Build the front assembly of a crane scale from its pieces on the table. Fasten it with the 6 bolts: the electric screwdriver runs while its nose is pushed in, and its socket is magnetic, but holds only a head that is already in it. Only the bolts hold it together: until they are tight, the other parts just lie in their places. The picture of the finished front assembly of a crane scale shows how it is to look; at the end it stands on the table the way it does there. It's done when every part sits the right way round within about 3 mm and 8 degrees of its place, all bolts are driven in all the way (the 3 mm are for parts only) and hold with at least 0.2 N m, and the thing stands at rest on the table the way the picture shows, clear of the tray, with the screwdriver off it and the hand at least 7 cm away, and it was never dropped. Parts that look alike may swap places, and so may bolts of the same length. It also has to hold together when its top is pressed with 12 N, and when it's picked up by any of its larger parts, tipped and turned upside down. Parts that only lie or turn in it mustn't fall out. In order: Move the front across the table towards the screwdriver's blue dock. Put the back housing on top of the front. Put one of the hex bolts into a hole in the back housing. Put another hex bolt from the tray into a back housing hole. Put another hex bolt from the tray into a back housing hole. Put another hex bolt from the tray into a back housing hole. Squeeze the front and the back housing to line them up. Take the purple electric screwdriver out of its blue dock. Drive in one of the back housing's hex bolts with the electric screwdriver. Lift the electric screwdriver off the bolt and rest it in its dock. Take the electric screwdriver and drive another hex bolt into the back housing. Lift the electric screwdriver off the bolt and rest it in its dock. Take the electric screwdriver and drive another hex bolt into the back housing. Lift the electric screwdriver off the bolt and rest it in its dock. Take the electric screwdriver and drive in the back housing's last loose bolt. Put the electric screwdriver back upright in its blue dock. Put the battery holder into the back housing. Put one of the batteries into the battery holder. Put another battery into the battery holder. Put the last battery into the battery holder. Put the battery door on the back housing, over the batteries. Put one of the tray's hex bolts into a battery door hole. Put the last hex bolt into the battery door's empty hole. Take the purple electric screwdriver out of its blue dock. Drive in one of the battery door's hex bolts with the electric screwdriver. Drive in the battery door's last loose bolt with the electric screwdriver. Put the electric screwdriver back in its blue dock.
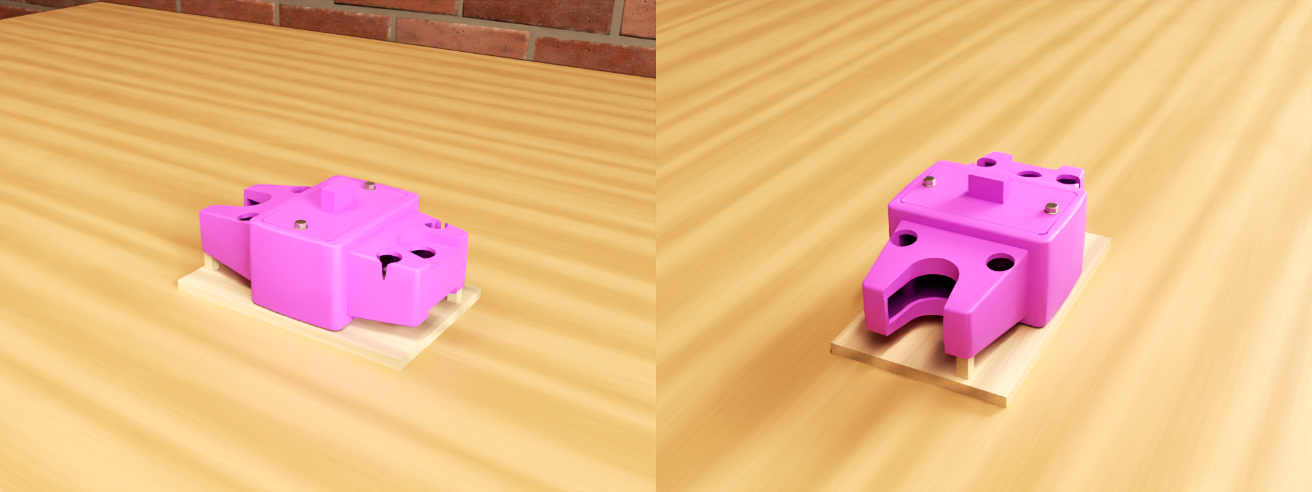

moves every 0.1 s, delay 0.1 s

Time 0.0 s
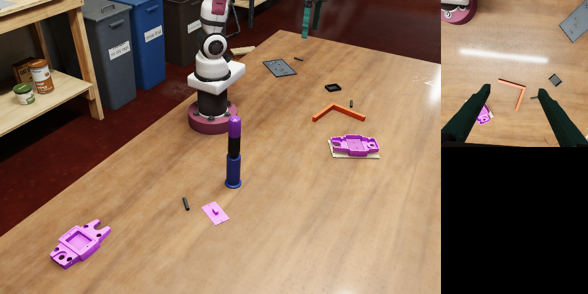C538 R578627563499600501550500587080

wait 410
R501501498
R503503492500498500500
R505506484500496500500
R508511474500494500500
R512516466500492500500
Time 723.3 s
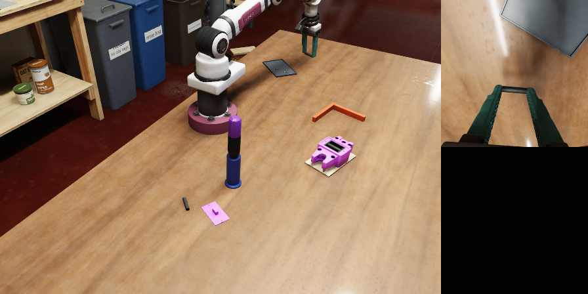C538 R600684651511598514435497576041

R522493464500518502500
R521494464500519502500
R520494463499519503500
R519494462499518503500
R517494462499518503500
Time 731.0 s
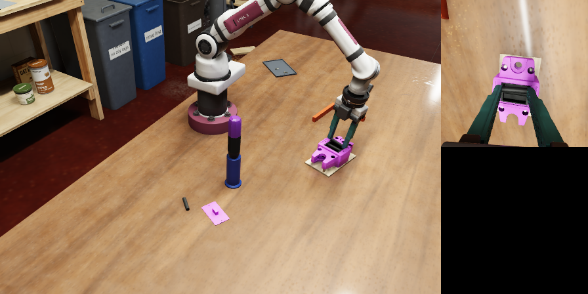C538 R590682484493599509569512429041

R501502500
hold
R501501499
hold
R501500499499500499500
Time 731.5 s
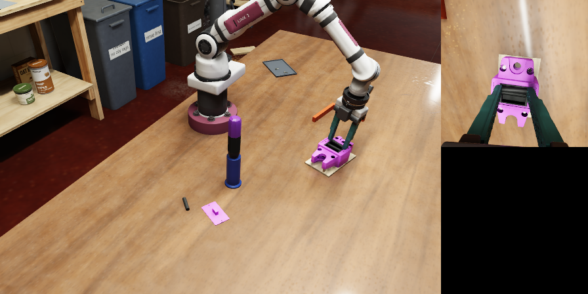C538 R591682484493599509569512429041

R500501499497500497500
R500502500495500496500
R500502500494500495500
R500502500495500496500
R500501500497500497500
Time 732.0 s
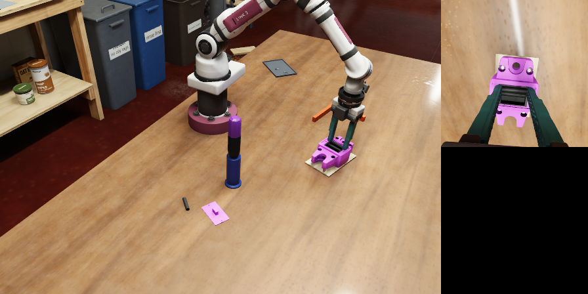C538 R591683484499600502569502428041

hold
hold
hold
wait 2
R500500500500500500514
R500500500500500500508
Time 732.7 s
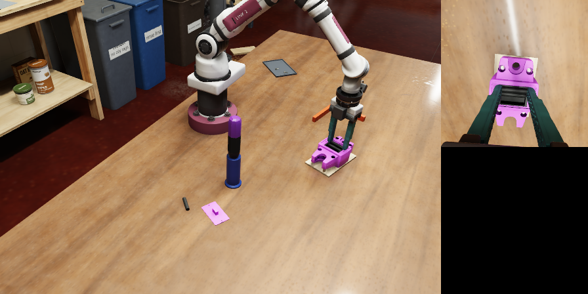C538 R591683484501600500569499428041

hold
R500500500500500500494
hold
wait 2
R500495500
R500489501
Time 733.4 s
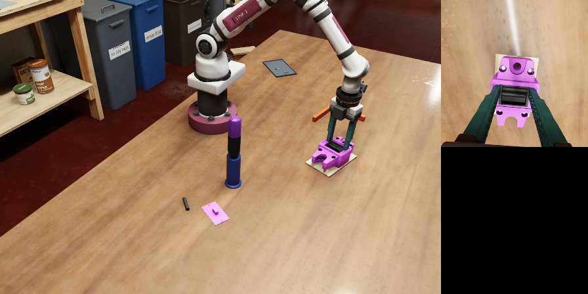C538 R591683484501600500569499428047

R500482500500500500505
R500477500
R500479500
R500485500500500501497
R500493500
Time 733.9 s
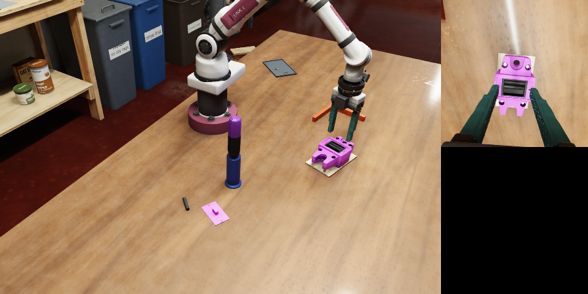C538 R591673484501600500569499428052

R500498500500500500507
hold
hold
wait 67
R499499498
R495499492500501500500
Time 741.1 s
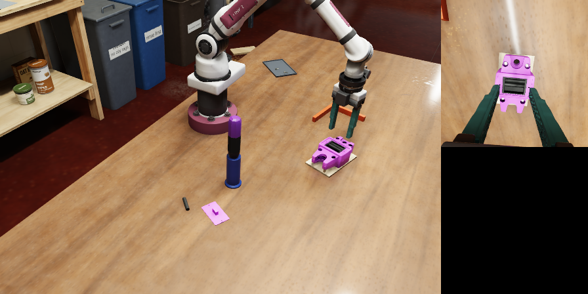C538 R591672484501600500569499428049

R490498484500502500500
R484496474500503500500
R477495467500504500505
R471495463500504500500
R467496461500505501500
